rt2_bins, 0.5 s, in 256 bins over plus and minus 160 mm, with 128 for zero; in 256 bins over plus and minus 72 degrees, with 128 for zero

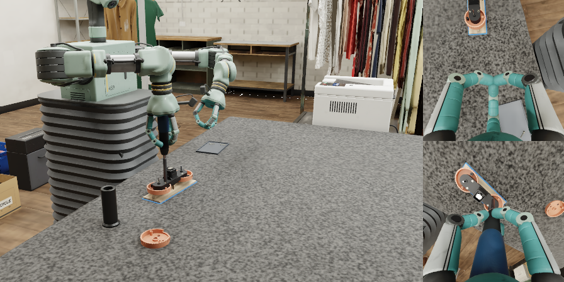R 493 -309 179, 3 3 -100, 9 -100 -3, 19, tips 0 -18 145, 14 -3 143, -8 19 143. L 468 19 137, -12 -57 -82, -93 -22 29, 0, tips 0 7 133, 7 -4 133, -6 -4 132. Base. Camera 1107 -1359 555, -39 87 -30, 92 40 0

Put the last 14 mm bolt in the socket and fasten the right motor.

0 128 129 117 128 128 128 246 128 128 128 128 128 128 128 128 128 128 128 128 128 128 128 255 128 128 128 128 128 128 128 128 128 128 128 128
